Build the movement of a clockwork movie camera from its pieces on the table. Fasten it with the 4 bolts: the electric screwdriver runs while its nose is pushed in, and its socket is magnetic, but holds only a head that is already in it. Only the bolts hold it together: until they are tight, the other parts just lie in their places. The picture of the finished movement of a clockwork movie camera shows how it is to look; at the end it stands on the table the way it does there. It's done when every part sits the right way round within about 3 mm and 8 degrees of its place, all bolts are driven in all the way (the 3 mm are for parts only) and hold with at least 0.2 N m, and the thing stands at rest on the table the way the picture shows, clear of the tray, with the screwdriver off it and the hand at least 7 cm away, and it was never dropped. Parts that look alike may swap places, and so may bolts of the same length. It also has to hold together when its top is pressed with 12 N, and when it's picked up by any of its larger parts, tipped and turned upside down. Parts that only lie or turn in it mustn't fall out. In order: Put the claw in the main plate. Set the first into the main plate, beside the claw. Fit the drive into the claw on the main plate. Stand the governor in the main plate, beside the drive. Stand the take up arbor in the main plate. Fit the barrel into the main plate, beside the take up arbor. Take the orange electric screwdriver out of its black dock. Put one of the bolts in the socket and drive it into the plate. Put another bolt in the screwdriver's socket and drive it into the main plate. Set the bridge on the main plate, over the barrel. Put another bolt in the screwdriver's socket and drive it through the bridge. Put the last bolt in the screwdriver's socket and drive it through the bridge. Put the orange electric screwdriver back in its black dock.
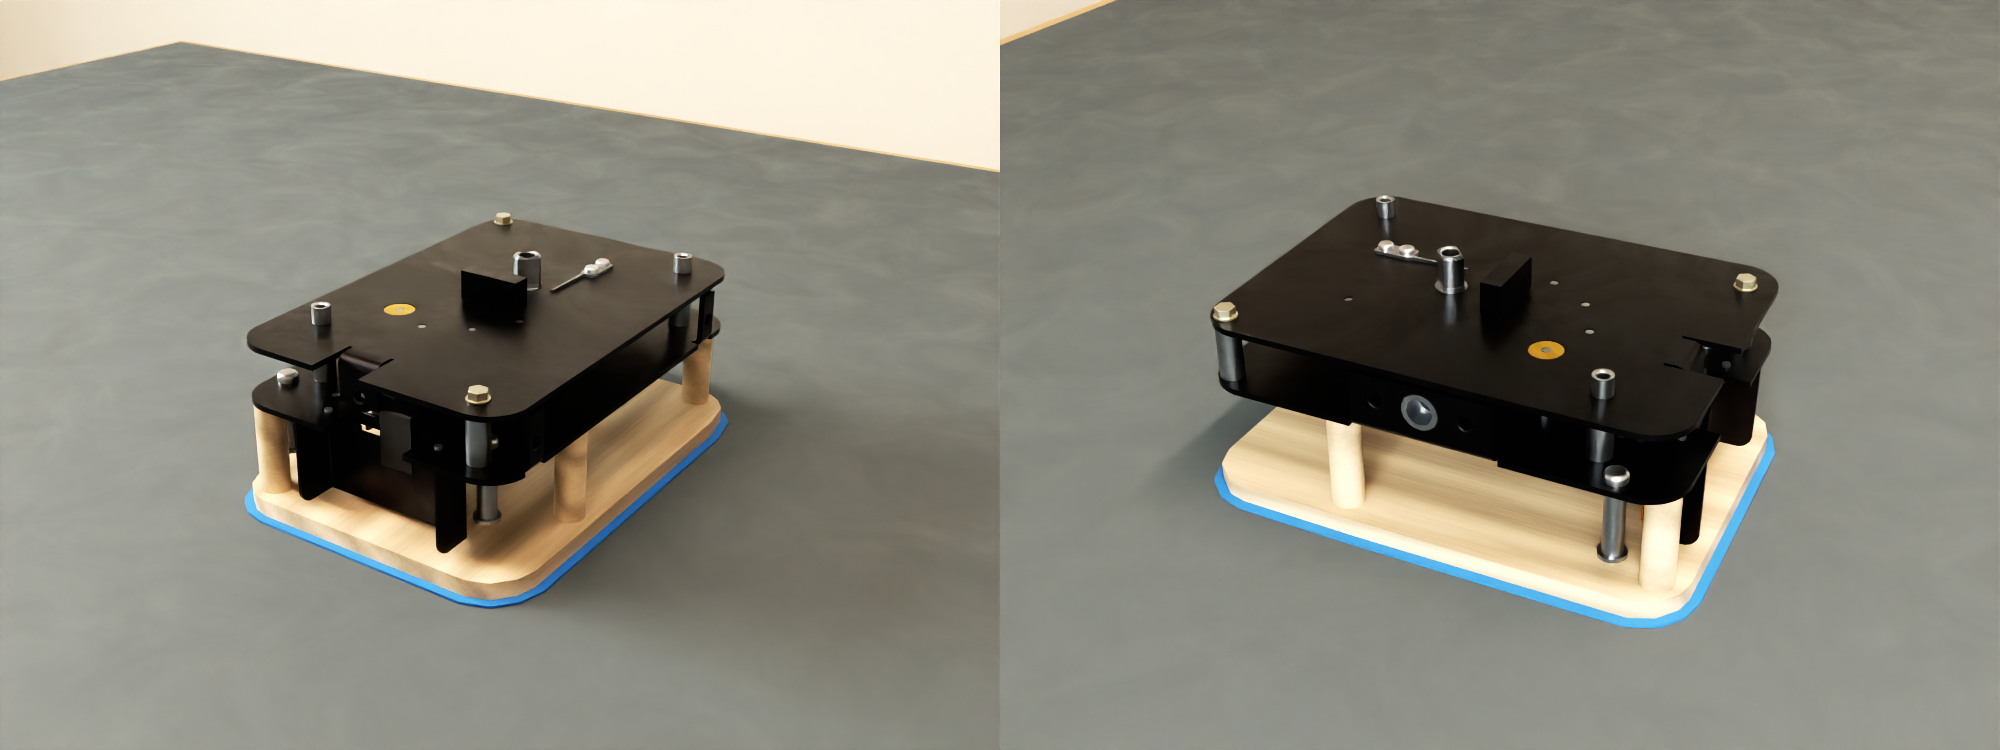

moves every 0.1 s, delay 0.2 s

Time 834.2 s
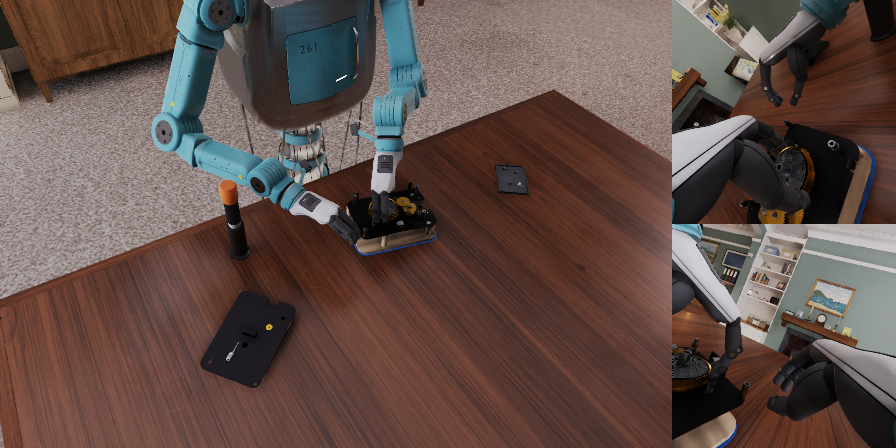C546 R509714449561578487551449431017t515531625i524562626m507563626e407689510 L529715474510600502514497599060t515493625i521418625m504417625e550686563

L500500501498500501500
L501499501498501501500
L500499501499501501500
L500499500499500501500
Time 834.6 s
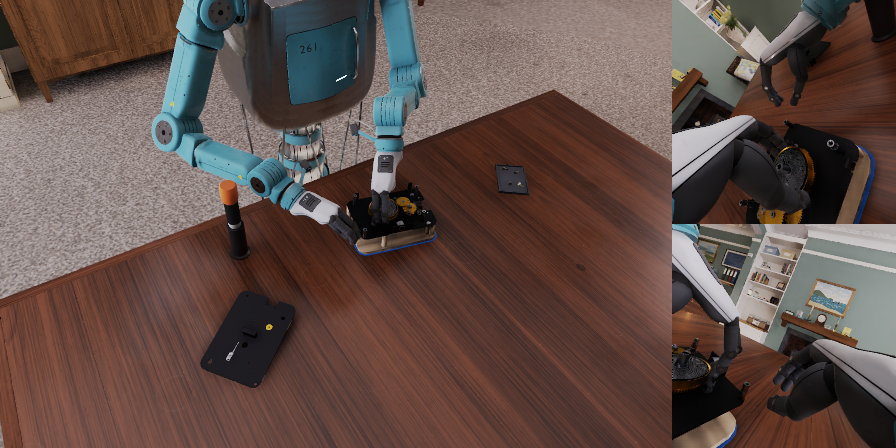C546 R509714449561578487551449431017t515531625i524562626m507563626e407689510 L529716474509600500514499599060t515493625i521417625m504417625e550687564

hold
hold
hold
hold
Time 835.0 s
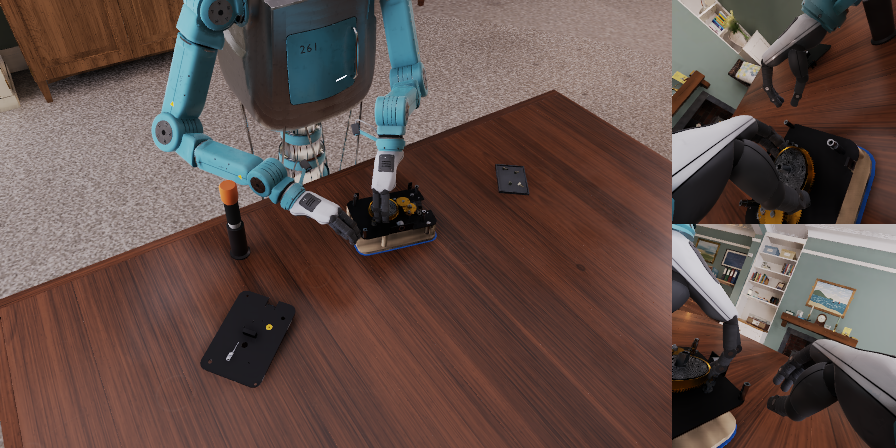C546 R509714449561578487551449431017t515531625i524562626m507563626e407689510 L529716474507600499514500599060t515493625i521417625m504417625e551687565

Le488504502
hold
hold
hold
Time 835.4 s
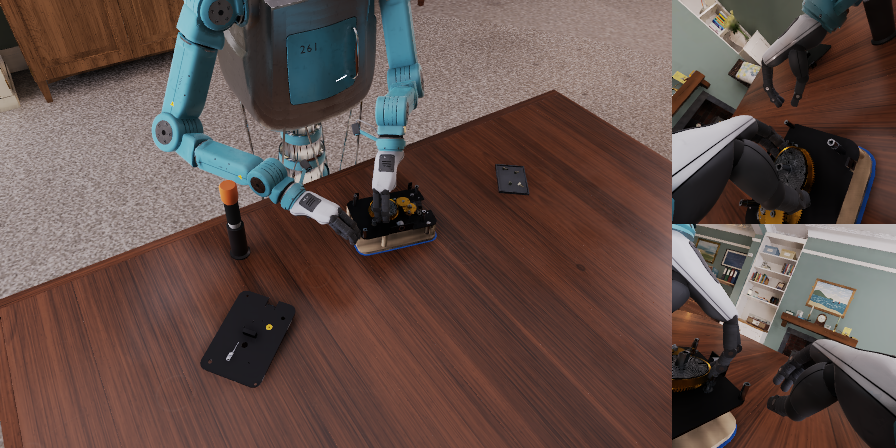C546 R509714449561578487551449431017t515531625i524562626m507563626e407689510 L529716474507600499514500599060t515493625i521417625m504417625e547688565

hold
hold
hold
hold
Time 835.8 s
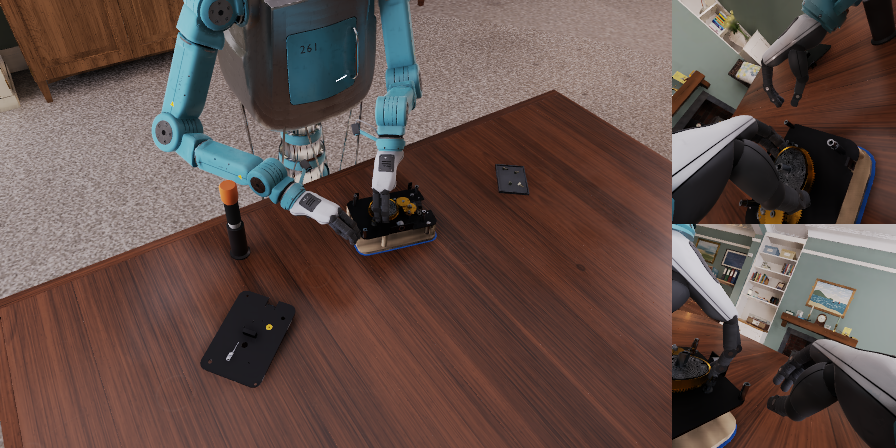C546 R509714449561578487551449431017t515531625i524562626m507563626e407689510 L529716474507600499514500599060t515493625i521417625m504417625e547688565

hold
hold
hold
hold
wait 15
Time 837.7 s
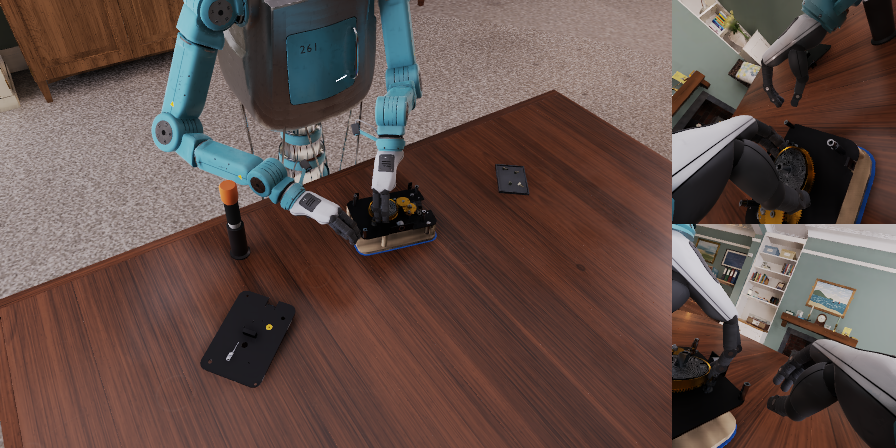C546 R509714449561578487551449431017t515531625i524562626m507563626e407689510 L529716474507600499514500599060t515493625i521417625m504417625e547688565

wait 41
L500498500
L500497500501500500500
L499496501
L498497501501500500500
L497498502
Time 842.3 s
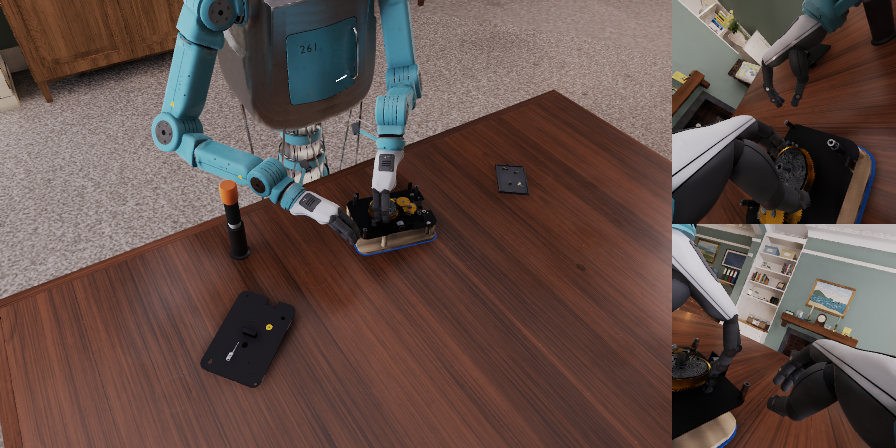C546 R509714449561578487551449431017t515531625i524562626m507563626e407689510 L529715474507600500514499599060t515493625i521417625m504417625e547688565

L496498503
L496498503
L496496503
L498490502
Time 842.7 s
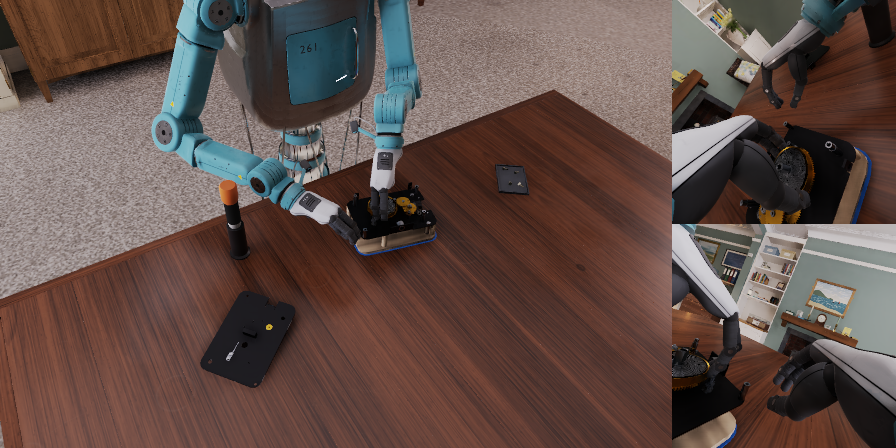C546 R509714449561578487551449431017t515531625i524562626m507563626e407689510 L528714475507600500514499599060t515493625i521417625m504417625e547688565

L499486500
L500484499
L500484500
L500485500
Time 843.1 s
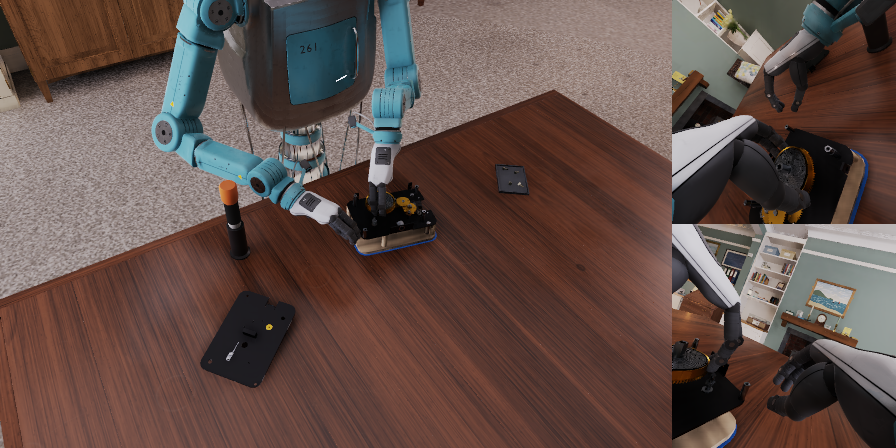C546 R509714449561578487551449431017t515531625i524562626m507563626e407689510 L527710476507600500514499599060t515493625i521417625m504417625e547687564

L500488500
L500493500
hold
hold
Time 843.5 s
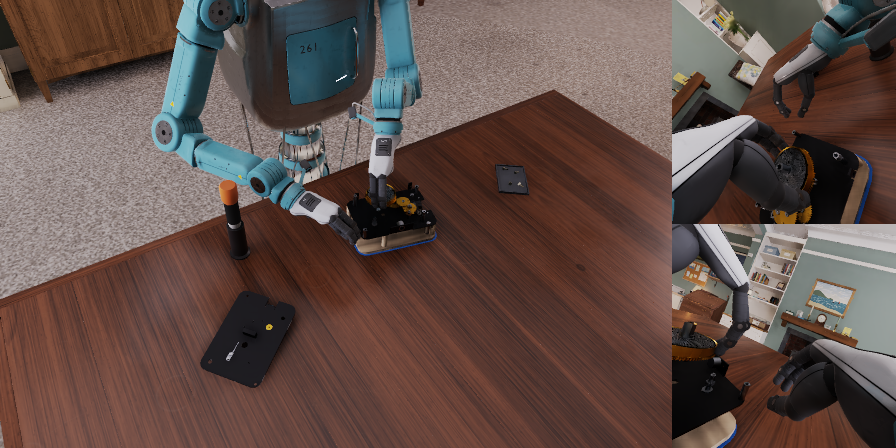C546 R509714449561578487551449431017t515531625i524562626m507563626e407689510 L527705476507600500514499599060t515493625i521417625m504417625e547686562

L500499500
Le496501501
hold
hold
hold
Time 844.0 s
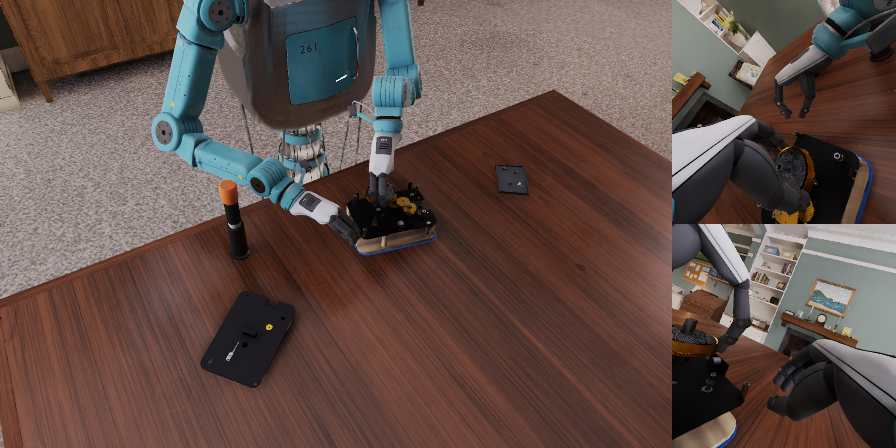C546 R509714449561578487551449431017t515531625i524562626m507563626e407689510 L527705476507600500514499599060t515493625i521417625m504417625e546686562

hold
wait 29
R502498502500500502500t500498500i500502500m500502500 L503497502
R504496505501499505500 L507495505499500500500e511499503
R508493508501498508500i500502500 L514492509e524498506
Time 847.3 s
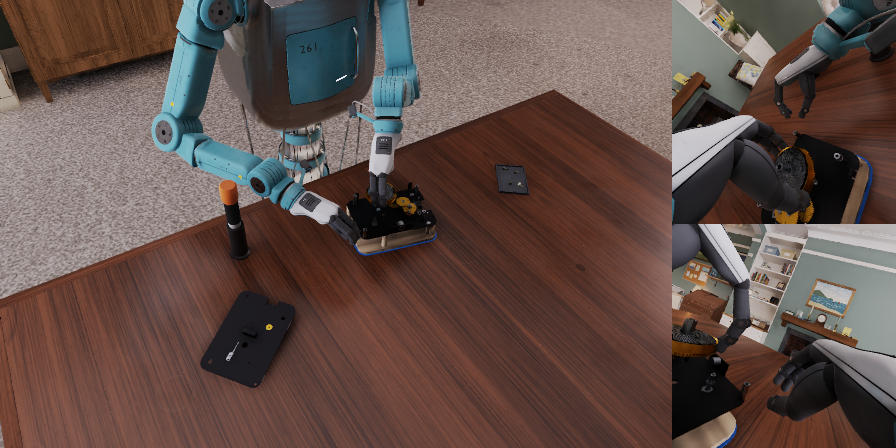C546 R510713449560579487551449431017t515531625i524563625m507563626e407689511 L527704476507600500514499599060t515493625i521417625m504417625e546686562

R511492511502497512500 L520490513498500500500e534495508
R513490513502497514500 L524487515e540492510
R514490514502497515500 L526486516e542488511
R514491514503496516500 L527486517e540486512
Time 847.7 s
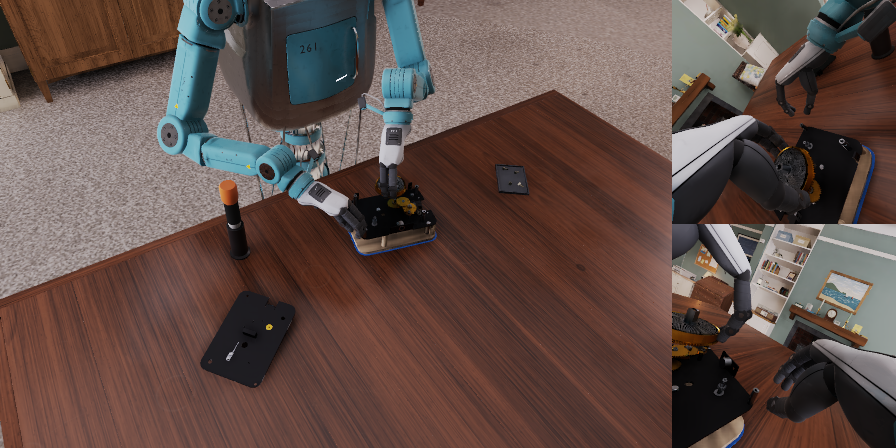C546 R513710454547588491561460432021t515529625i524565626m507565626e412690508 L535700481508600498514501599060t515493625i521417625m504417625e560685566

R514491514503496516500 L527487518
R514490515503496516500 L525487517501500500500
R514490515503496516500 L522488515502500500500
R513491514502496515500 L517491511502500500500
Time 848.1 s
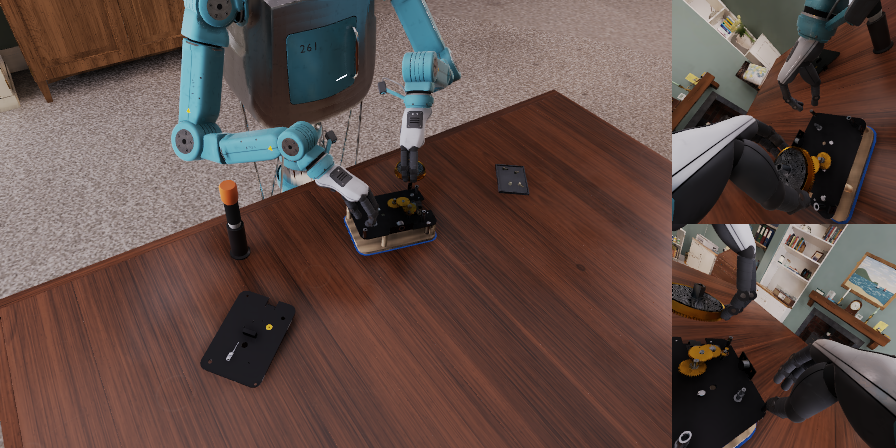C546 R519707460525597496572479434021t515529625i524565626m507565626e424689500 L547695488507600498514501599060t515493625i521417625m504417625e573681572

R513493512502497514500 L512494507502500500500
R510494510502498511500 L506496504
R507495507501498508500
R503497504
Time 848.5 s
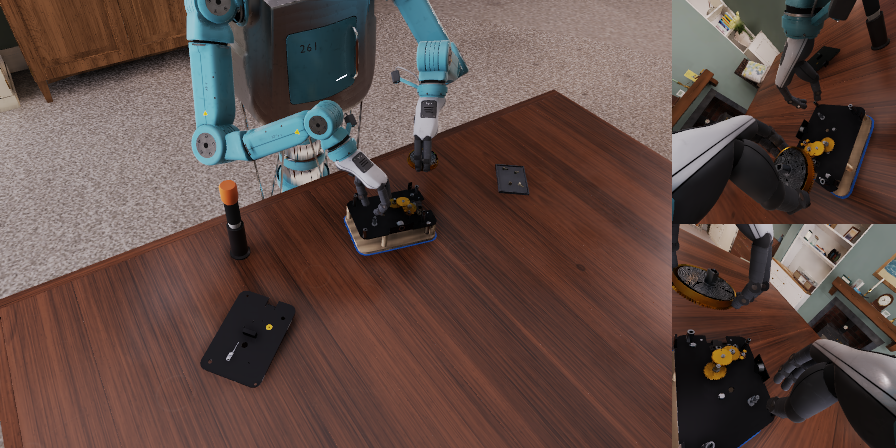C546 R523703465505600500577496437021t515529625i524565626m507565626e437686494 L552692492507600500514499599060t515493625i521417625m504417625e576679574

hold
hold
hold
hold
hold
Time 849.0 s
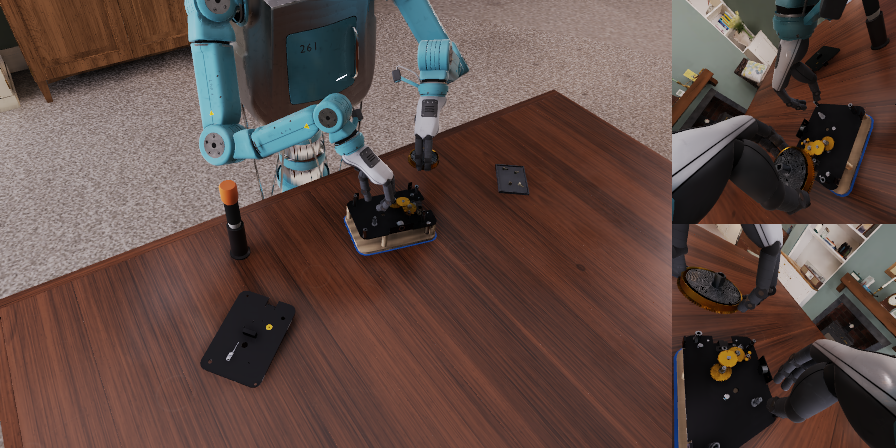C546 R524703466502600500578498438021t515529625i524565626m507565626e439685494 L552692492507600500514499599060t515493625i521417625m504417625e576679574

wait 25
R500504500501500501500
R501510500
R501516501
R500521501500499500500
R500520500500499500500
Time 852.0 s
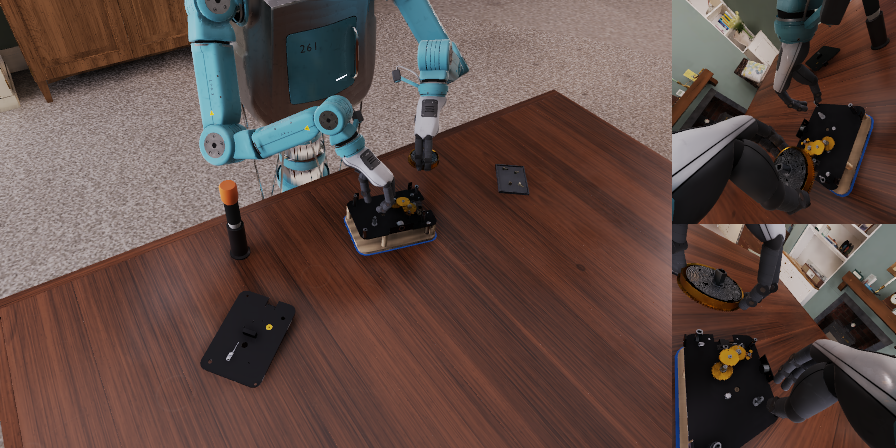C546 R524706467501600501578500438021t515529625i524565626m507565626e438686495 L552692492507600500514499599060t515493625i521417625m504417625e576679574

R500517500
R500514500
R500513500
R500510500
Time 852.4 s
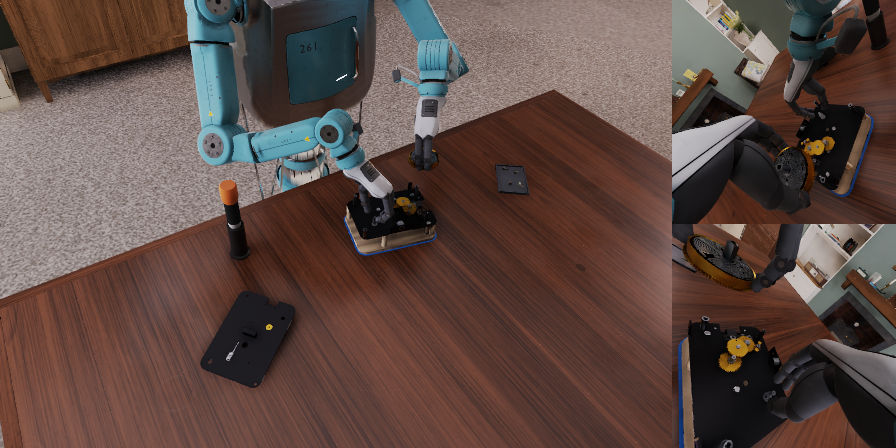C546 R524714467501600501579500439021t515529625i524565626m507565626e437687497 L552692492507600500514499599060t515493625i521417625m504417625e576679574

R500507500
R500504500
hold
hold
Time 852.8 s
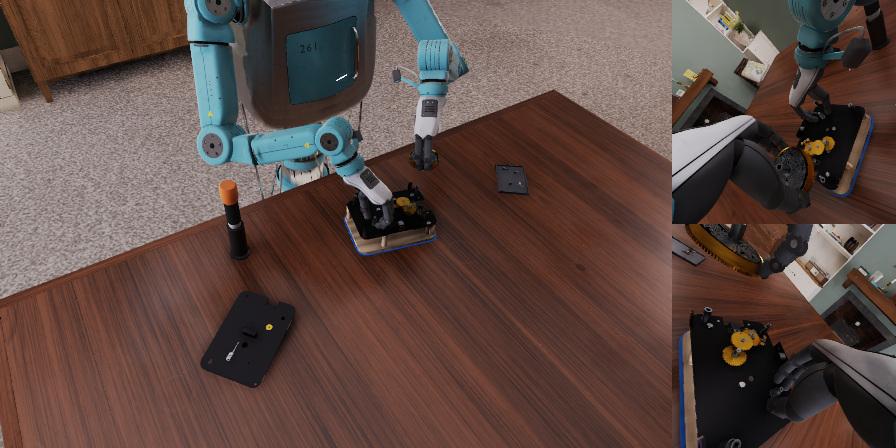C546 R524718467501600501579500439021t515529625i524565626m507565626e436688498 L552692492507600500514499599060t515493625i521417625m504417625e576679574

hold
hold
Re503503504
hold
hold
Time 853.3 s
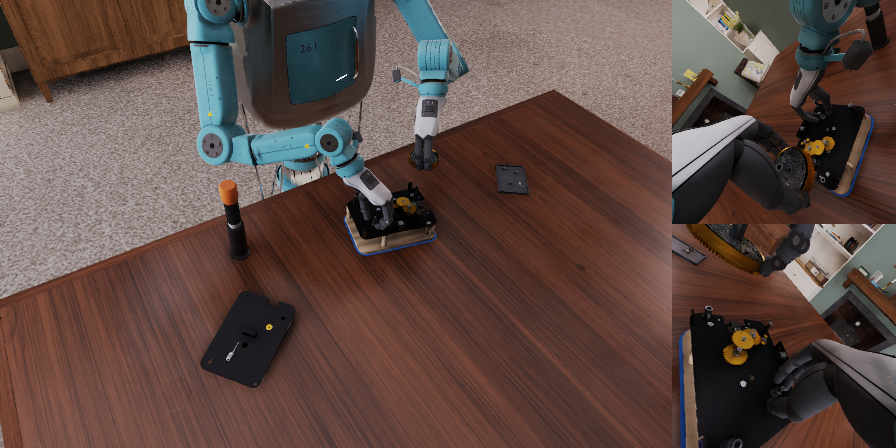C546 R524718467501600501579500439021t515529625i524565626m507565626e437688498 L552692492507600500514499599060t515493625i521417625m504417625e576679574

hold
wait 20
Rt500505500i500496500m500495500
Rt500506500i500495500m500494500
Rt500506500i500494500m500494500
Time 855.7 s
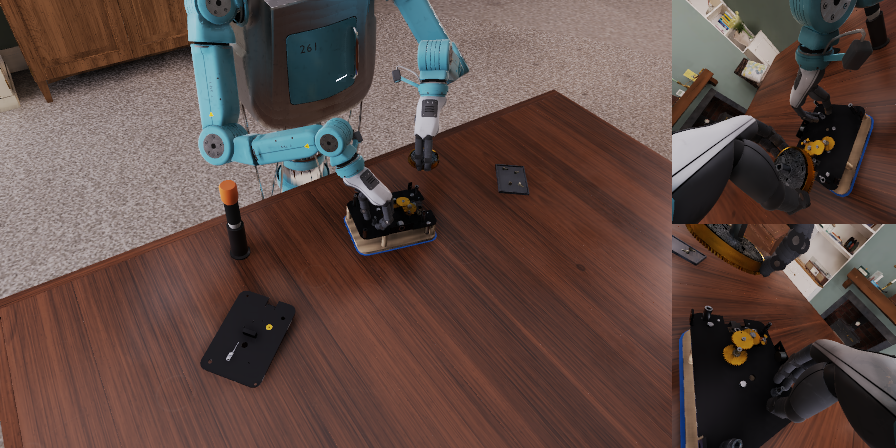C546 R524718467501600501579500439020t515530625i524564626m507564626e437689499 L552692492507600500514499599060t515493625i521417625m504417625e576679574

Rt500506500i500494500m500494500
Rt500505500i500494500m500494500
Rt500505500i500494500m500494500
Rt500502499i500498499m500498499
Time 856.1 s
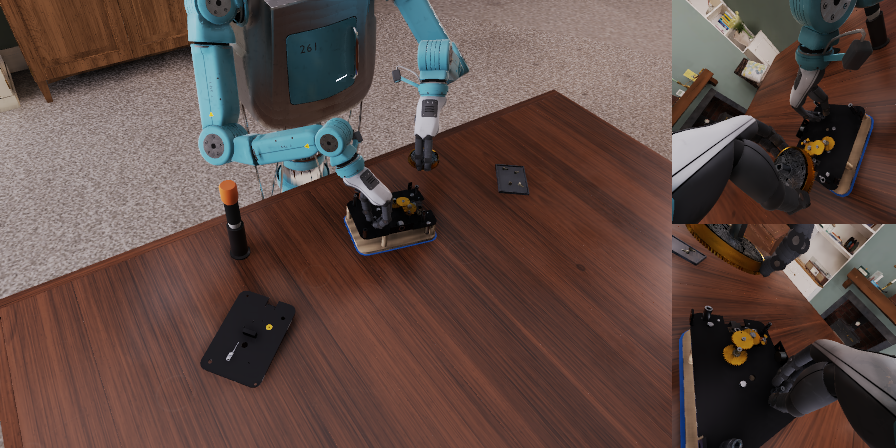C546 R524718467501600501579500439006t515537625i524557626m507557626e437689499 L552692492507600500514499599060t515493625i521417625m504417625e576679574

Rt500506498i499498499m500497498
Rt500507497
Rt500508498i499497499m499496498
hold
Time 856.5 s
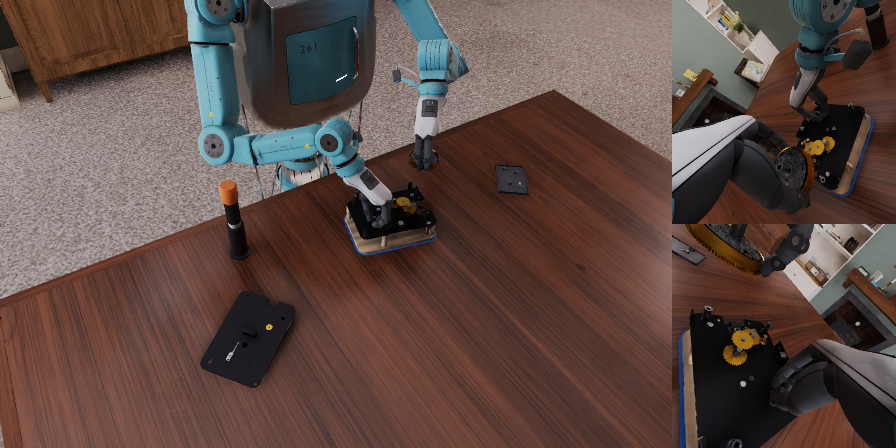C546 R524718467501600501579500439003t515538625i524556626m507556626e437689499 L552692492507600500514499599060t515493625i521417625m504417625e576679574

Rt500506498
hold
hold
Ri499496499
